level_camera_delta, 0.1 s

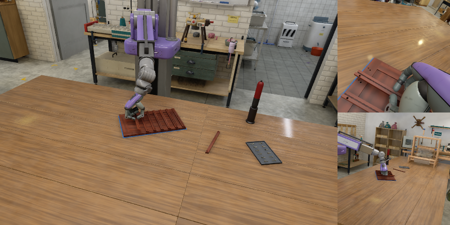R -128 635 964, 28 94 -19, -94 22 -27, 0, tips 18 37 104, 19 58 104, 7 33 75, -8 30 68, -17 30 62. Base. Camera 663, 3 52 86, 100 -5 0

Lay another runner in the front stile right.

R501504501500499500500t501504497i500498499m500500500r500500499l500500500 B500500500
